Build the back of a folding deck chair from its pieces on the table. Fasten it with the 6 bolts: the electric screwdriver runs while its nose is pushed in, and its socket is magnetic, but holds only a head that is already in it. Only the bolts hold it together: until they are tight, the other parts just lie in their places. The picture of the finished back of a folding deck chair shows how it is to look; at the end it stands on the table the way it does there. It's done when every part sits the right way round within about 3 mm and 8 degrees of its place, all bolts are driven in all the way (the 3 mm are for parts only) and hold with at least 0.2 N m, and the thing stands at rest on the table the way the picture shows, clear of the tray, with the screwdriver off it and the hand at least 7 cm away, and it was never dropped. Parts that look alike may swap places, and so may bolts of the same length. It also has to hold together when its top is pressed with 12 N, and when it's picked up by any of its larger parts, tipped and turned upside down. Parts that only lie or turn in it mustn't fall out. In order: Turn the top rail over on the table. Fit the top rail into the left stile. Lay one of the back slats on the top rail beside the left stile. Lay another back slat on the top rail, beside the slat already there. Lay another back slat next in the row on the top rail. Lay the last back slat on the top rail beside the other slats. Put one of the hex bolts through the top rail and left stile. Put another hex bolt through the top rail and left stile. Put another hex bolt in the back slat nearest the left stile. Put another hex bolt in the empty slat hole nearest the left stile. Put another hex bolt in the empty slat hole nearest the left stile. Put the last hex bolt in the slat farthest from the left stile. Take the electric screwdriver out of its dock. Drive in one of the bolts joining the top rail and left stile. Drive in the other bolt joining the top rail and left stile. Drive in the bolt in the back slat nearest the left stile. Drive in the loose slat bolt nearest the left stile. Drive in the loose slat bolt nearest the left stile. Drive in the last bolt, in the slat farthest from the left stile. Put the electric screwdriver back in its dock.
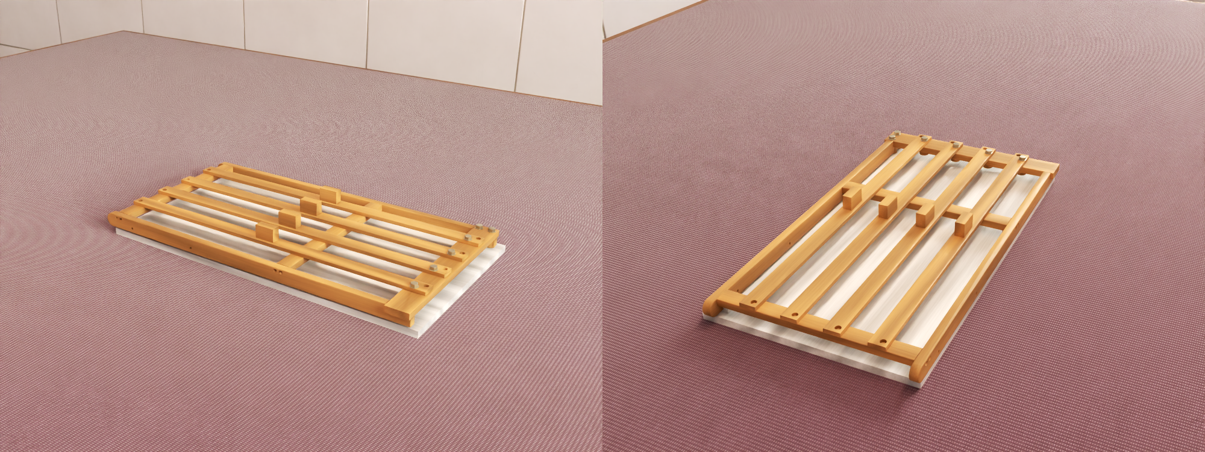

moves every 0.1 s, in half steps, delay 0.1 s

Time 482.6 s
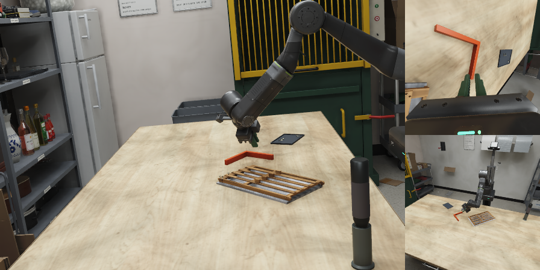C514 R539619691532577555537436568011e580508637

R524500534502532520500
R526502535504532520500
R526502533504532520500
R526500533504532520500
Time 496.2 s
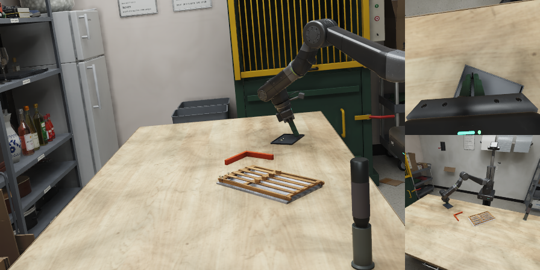C514 R589636764534594495487499401006e606526701

R502478496
R495452490498498500500
R486430477492494503500
R472436459485486506500
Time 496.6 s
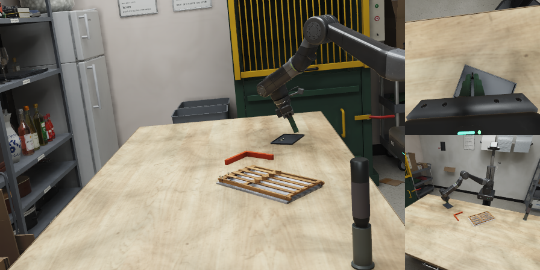C514 R588629763533594494488498401006e606523700

R460462442477480508500
R453484435473476511500
R455494432473476513500
R457498432473476515500
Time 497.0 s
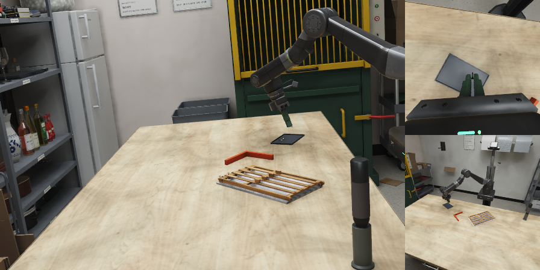C514 R578622749528594481507478403006e604516694

R456496430473476515500
R454496430475478515500
R454496430476478517500
R457496434476476519500
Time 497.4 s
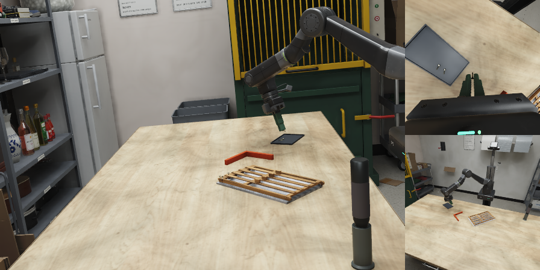C514 R569621735522593469525464410006e601515690

R457494434476478519500
R457494434476478519500
R457496434476478521500
R457496434478478520500
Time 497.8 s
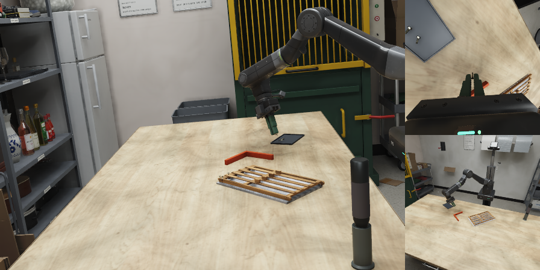C514 R558620719515588454549453426006e597515686

R455496434478478522500
R455496434478480522500
R457496436478480524500
R455494434478480524500
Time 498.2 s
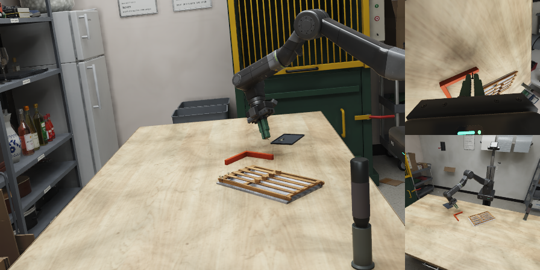C514 R549620707510582444566452442006e594516683

R453494433478482524500
R451494435479482526500
R453494435481482528500
R453494435481482528500
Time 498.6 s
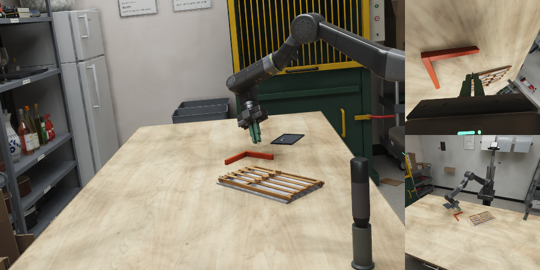C514 R538619692504574432582459460006e591519680

R453492435481484528500
R455492434481484528500
R457490434483484530500
R455492432483486530500
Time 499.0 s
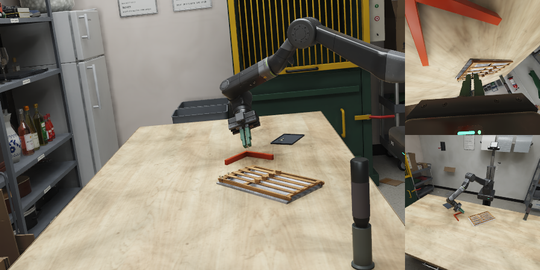C514 R527618678498563423594474477006e586522676

R455494432481488530500
R459506436483488530500
R464522443485490528500
R475530458490494519500
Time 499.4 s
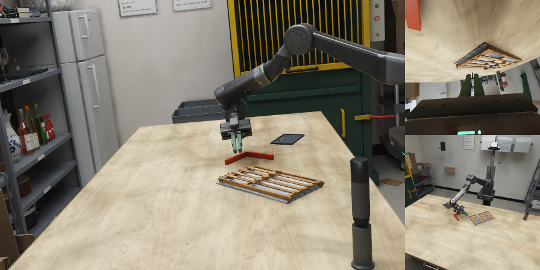C514 R517618664493552415599494489006e582527672

R490528481495498511500
R499520494
R502514500500500500500
R500506500
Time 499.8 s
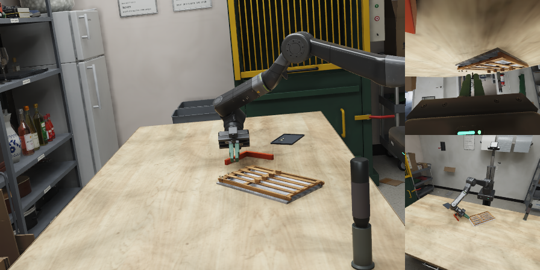C514 R515624660492548413600500491006e579534671

hold
R502498498
hold
hold
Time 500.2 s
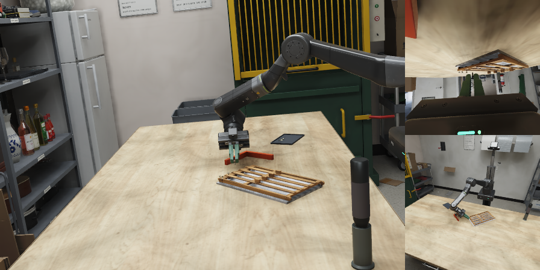C514 R515625660492548413600500491006e579534671

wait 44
R501498494500500502500
R503500486502500504500
R501500474503500506500
R500502460503500510500
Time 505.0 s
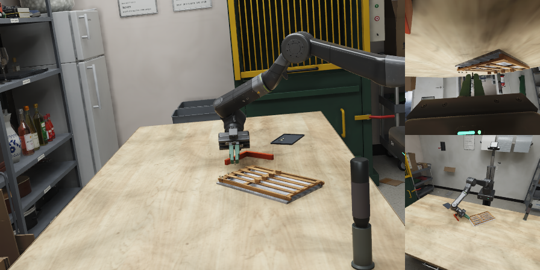C514 R515625658491549413600502491006e579533670

R498504460503498510500
R499504474501498506500
R501504486500500504500
R501502490
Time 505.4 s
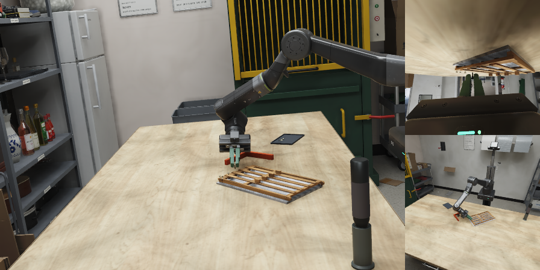C514 R514626652489549414599508491006e578531667

R501500492
hold
hold
R502498498
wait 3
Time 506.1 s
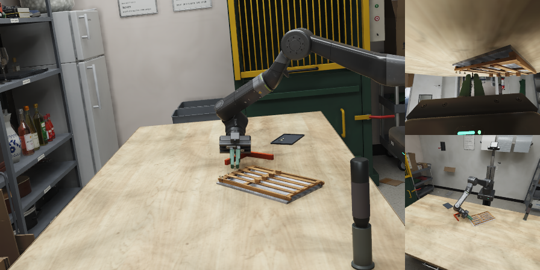C514 R514627651488550414599508491006e578530666

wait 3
R502502498
R502504498
hold
R502502498
R504508498
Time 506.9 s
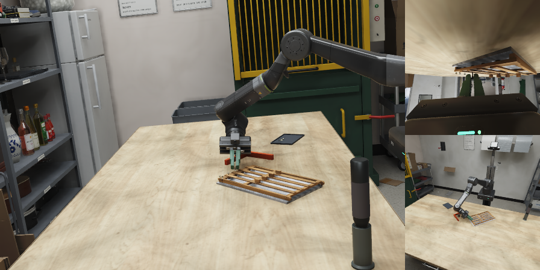C514 R514627650488550414599508491006e578531666

R502510500
hold
R502500500
hold
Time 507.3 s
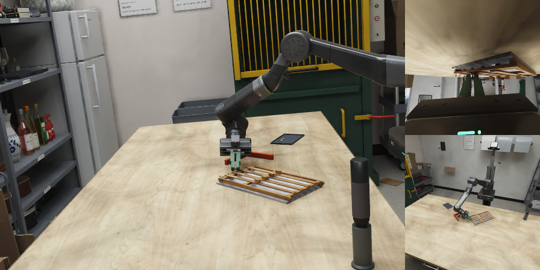C514 R514629650488549414599508491006e578532666

hold
hold
hold
hold
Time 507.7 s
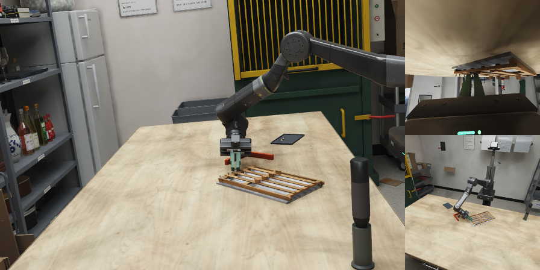C514 R514629650488549414599508491006e578532666

R502498498500500500505
hold
hold
hold
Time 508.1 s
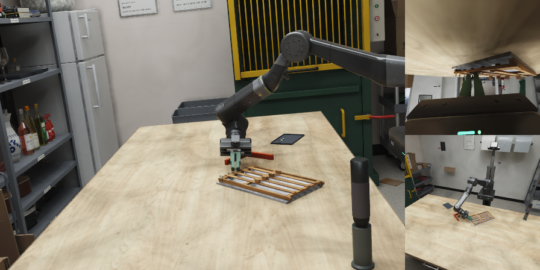C514 R514629650488549414599508491009e578532666

hold
hold
hold
hold
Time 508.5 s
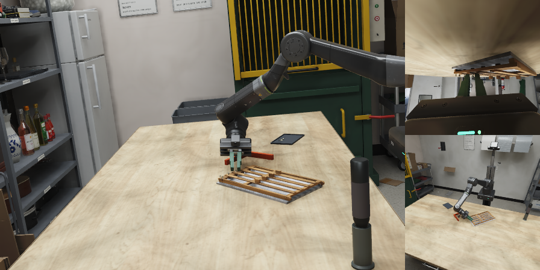C514 R514629650488549414599508491011e578532666

hold
hold
hold
hold
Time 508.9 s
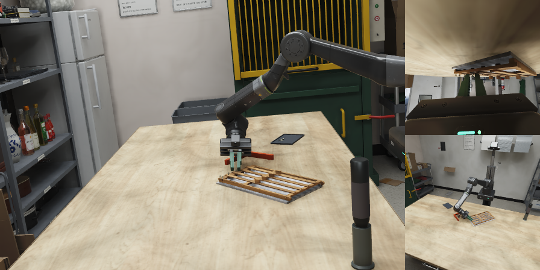C514 R514629650488549414599508491011e578532666

hold
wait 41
R500494500
R500480500
R505462508504500504500
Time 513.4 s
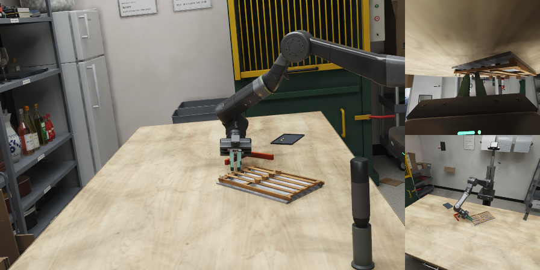C514 R514628651488549414599508491011e578531666

R515444525509498509500
R527444543516494514500
R538468558522490518500
R543490568526488521500
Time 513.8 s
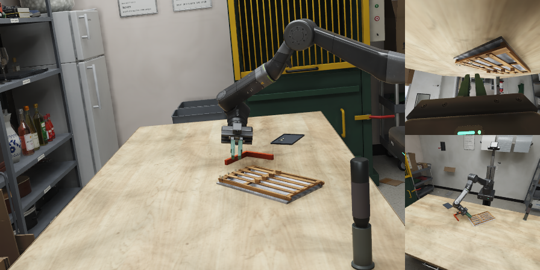C514 R517619656487554417599515494011e582521667

R544502572529488523500
R546504574528486521500
R546502576530484519500
R544500576530484519500
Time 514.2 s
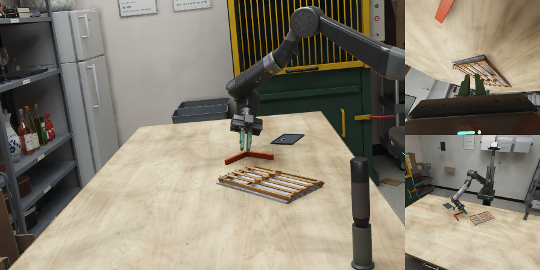C514 R528619674483570430594533510011e591511672

R544498576530484519500
R544500574530484519500
R544502574530484517500
R546504576530482515500
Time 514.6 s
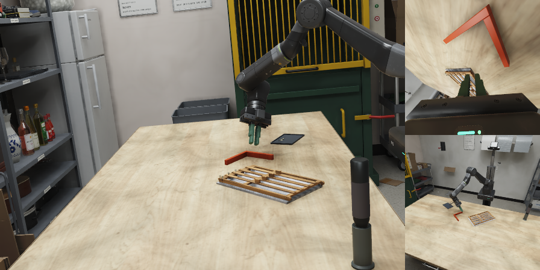C514 R536619689480580443587541527011e596506675

R546502576530482515500
R548502575530482515500
R546502576532480513500
R544504576531480511500
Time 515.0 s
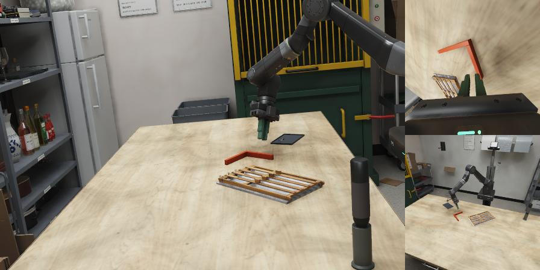C514 R547620707476588459577543548011e603501680

R544502574531480511500
R544498576531480511500
R544498576533480509500
R544502576533480509500
